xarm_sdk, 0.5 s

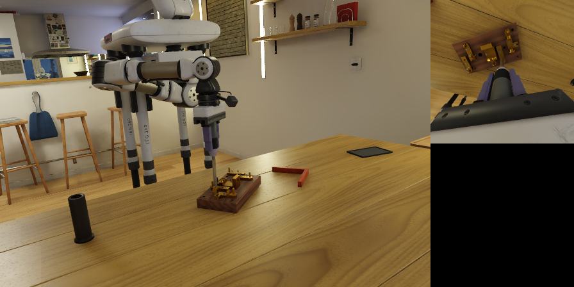R 649 -122 173, 0 0 -100, 51 -86 0, 31. Base. Camera 1426 -564 399, -84 49 -24, 52 85 -7
arm.set_servo_cartesian([648.5, -122.5, 172.9, -180.0, 0.3, 30.6])
arm.set_gripper_position(242)
base.move(0.0, 0.0, 0.0)

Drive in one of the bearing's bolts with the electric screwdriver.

arm.set_servo_cartesian([642.9, -116.4, 214.7, -179.9, 0.4, 30.5])
arm.set_gripper_position(2)
base.move(0.0, 0.2, 0.0)
